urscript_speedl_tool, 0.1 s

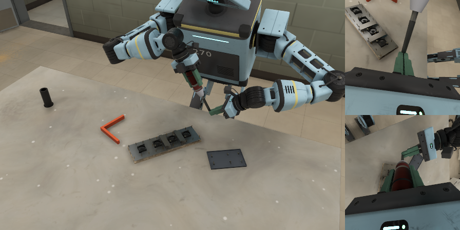R 94 677 1024, 45 86 -21, 71 -50 -51, 36. L 173 803 988, -72 62 32, 41 0 91, 1. Base. Camera 921, 0 64 77, 100 0 0

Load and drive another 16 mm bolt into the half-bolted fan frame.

speedl(in_tool([0.000, 0.000, 0.000, 0.00, 0.00, 0.00]), a=5) # right
rq_move(193) # right
speedl(in_tool([-0.005, -0.002, 0.005, 0.00, 0.00, 0.00]), a=5) # left
rq_move(220) # left
set_base([0.000, 0.000, 0.00])
